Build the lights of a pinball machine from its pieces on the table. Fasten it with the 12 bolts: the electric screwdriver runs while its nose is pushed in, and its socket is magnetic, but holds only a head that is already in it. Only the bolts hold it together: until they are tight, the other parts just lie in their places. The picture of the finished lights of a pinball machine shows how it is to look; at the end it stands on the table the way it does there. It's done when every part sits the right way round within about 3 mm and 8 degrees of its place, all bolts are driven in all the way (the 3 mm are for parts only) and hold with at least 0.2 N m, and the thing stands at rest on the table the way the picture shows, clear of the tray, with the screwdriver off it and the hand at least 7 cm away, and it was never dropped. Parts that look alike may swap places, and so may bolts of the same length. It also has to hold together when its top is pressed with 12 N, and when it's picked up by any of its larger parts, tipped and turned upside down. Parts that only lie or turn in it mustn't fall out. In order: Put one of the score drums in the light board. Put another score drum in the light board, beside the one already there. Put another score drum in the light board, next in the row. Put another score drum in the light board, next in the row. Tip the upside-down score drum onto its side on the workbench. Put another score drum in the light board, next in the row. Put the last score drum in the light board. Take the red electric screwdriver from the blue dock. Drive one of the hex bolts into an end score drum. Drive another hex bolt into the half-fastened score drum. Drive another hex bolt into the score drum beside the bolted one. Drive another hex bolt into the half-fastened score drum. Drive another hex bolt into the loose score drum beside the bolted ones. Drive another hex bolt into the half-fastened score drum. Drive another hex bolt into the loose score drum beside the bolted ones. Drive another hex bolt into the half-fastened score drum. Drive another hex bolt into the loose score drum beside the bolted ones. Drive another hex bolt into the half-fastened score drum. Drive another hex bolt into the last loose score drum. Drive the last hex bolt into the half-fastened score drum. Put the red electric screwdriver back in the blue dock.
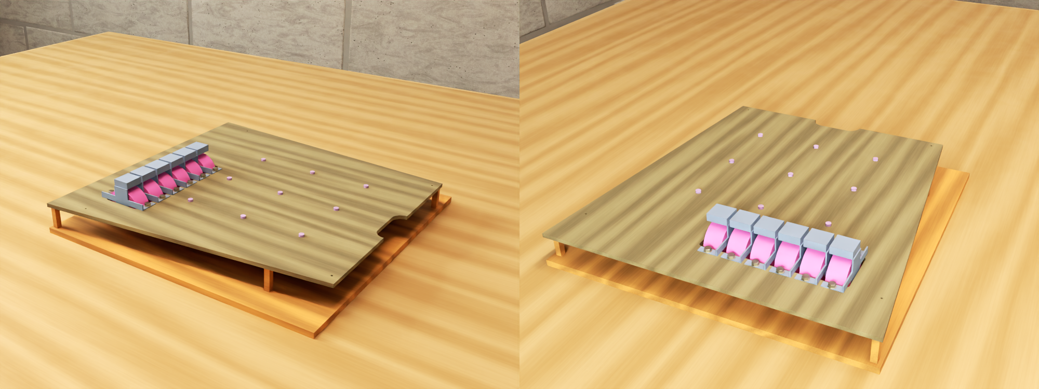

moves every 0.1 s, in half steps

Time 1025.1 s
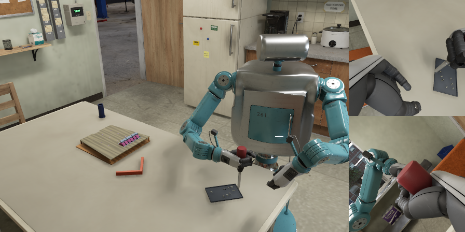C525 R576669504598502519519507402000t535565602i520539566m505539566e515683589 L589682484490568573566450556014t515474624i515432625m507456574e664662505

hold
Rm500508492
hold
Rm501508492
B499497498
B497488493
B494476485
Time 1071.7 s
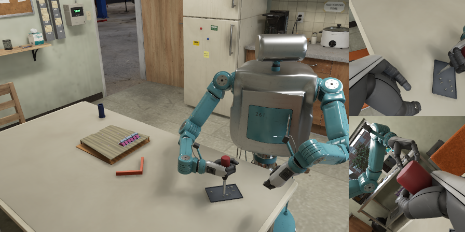C525 R562687519590502544543507410000t535565602i520539566m506539566e514683591 L586682485491568573566450555014t515474624i515432625m507456574e661662504

R500514500
R500506500500500502500
hold
hold
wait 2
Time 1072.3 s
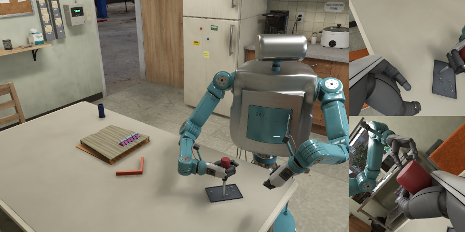C525 R562689519590502544543507410000t535565602i520539566m506539566e515683591 L586682485491568573566450555014t515474624i515432625m507456574e661662504

hold
hold
Rm499508492
hold
hold
hold
hold
hold
Rm501508492
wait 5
Rt499501498
hold
hold
hold
hold
Rt499502500i502508490
hold
hold
hold
hold
Rt500502499i501508491
hold
Rm499508492
hold
hold
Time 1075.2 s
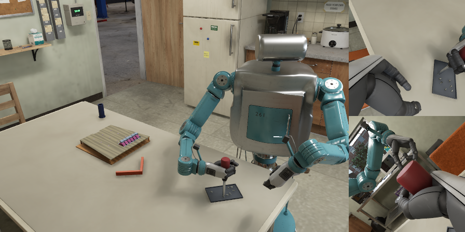C525 R562689519590502544543507410000t535565602i520539566m505539565e515683591 L586682485491568573566450555014t515474624i515432625m507456574e661662504

hold
Rt499503498m500508492
hold
hold
hold
Rm501508492
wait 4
R500500500
R500504502
R501508504t499503498
R501510504m500508492
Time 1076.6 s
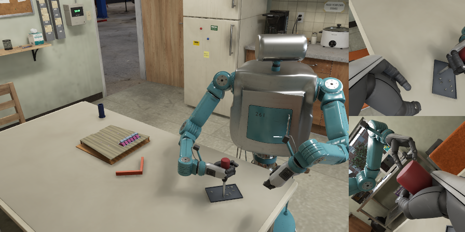C525 R562690519590502544543507410000t535565602i520539566m506539566e515684591 L586682485491568573566450555014t515474624i515432625m507456574e661662504

R500508502
R500504502
hold
hold
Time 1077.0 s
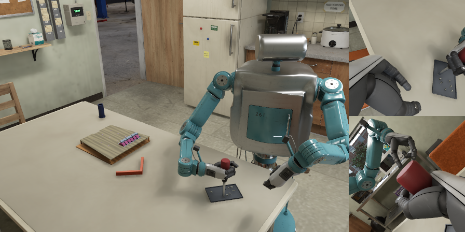C525 R562691520590502544543507410000t535565602i520539566m506539566e515684591 L586682485491568573566450555014t515474624i515432625m507456574e661662504

hold
Rm499508492
hold
hold
Ri501509491
hold
Rm500508492
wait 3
Rm501508492
hold
R500500500500502500500
R497500494500512500500
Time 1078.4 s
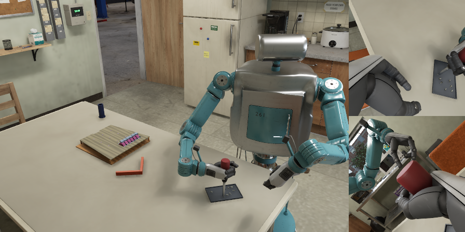C525 R562691519590502543543507410000t534565602i520539566m506539566e515684591 L586682485491568573566450555014t515474624i515432625m507456574e661662504

R496500489500524500500
R493500485500532500500
R495500485500536500500
R493502481500540500500
